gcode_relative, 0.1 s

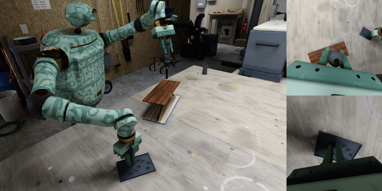R 545 -415 27, 0 0 -100, 38 92 0, 11. L 617 13 374, 31 -26 -92, -64 -77 0, 31. Base. Camera 782 -847 601, -30 82 -48, 95 31 -6

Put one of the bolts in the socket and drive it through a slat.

T1 G91 G1 X-0.5 Y0.4 Z-2.4 A0.0 B0.2 C0.0 S13.8
T2 G91 G1 X0.0 Y0.0 Z0.0 A0.0 B0.0 C0.0 S0.0
